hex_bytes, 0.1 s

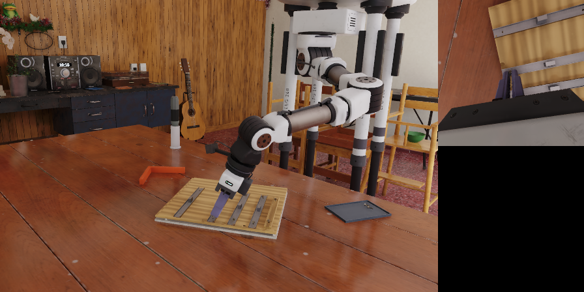R 1 395 826, -39 92 11, 27 0 96, 6. Base. Camera 439, 0 27 96, 100 -2 0

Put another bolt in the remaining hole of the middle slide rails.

7FA800809800800800F46800800800
